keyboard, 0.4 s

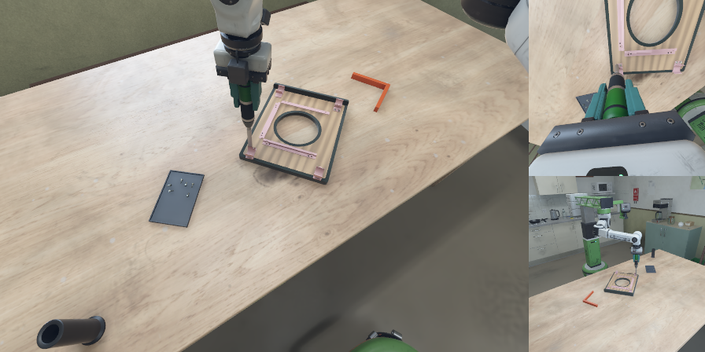R -38 357 405, 0 100 1, 98 0 -22, 31. Base. Head -31 59. Camera 548, 0 86 51, 100 0 0

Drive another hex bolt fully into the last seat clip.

> a2 f3 w2 x30
